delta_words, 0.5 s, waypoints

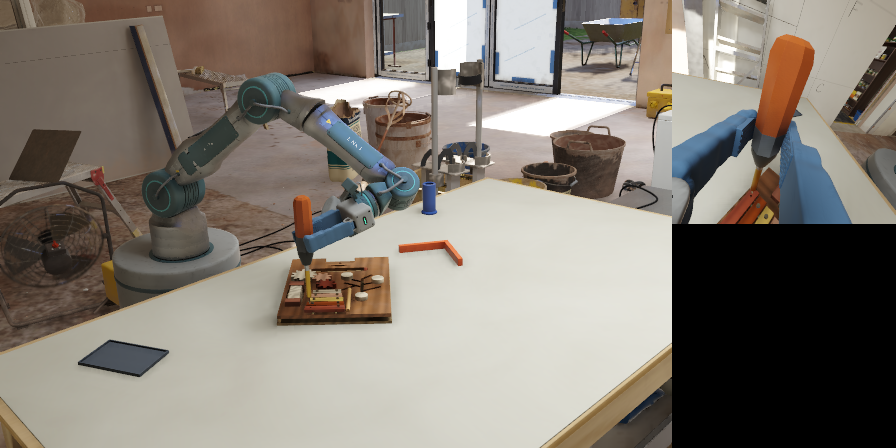R -99 525 1397, -87 25 -43, -44 0 90, 33. Base. Camera 713, -2 34 94, 100 5 0

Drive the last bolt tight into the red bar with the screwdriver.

R down 2 tipaway 0 close 14 B500500500
